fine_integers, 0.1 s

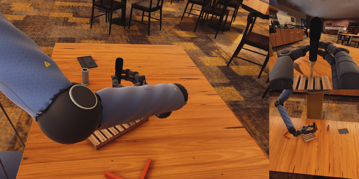R 673 -244 179, -20 98 1, 98 20 0, 23, tips 0 -24 176, 15 22 177, -15 21 178. Base. Camera 275 -962 708, 46 67 -58, 86 -50 10
67323,-24394,17940,-10580,-12927,-10654,2287,0,-2416,17596,1517,2154,17750,-1517,2089,17802,0,0,0

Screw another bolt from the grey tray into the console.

66513,-24482,17913,-10552,-12962,-10666,799,0,-292,16742,1517,624,17177,-1517,295,17110,-1,-2,2
